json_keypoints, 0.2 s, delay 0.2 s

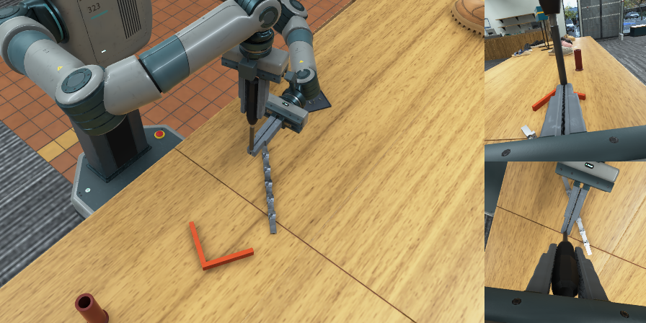R 624 -17 305, 0 -1 -100, 97 25 0, 29. L 623 -7 151, 9 -99 -12, -100 -9 0, 2. Base. Camera 1058 -569 1020, -39 47 -79, 76 65 0
{"right": {"points": [624.1, -15.4, 425.2, 600.6, -22.8, 305.2, 647.6, -10.4, 305.1]}, "left": {"points": [612.7, 111.3, 165.3, 612.2, -8.3, 150.9, 633.7, -6.4, 150.9]}, "base": [0.0, 0.0, 0.000]}

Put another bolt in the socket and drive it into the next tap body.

{"right": {"points": [627.2, -16.6, 424.9, 607.4, -20.7, 305.0, 646.3, -13.6, 304.8]}, "left": {"points": [612.9, 110.8, 165.5, 613.0, -8.8, 151.4, 633.0, -7.1, 151.3]}}
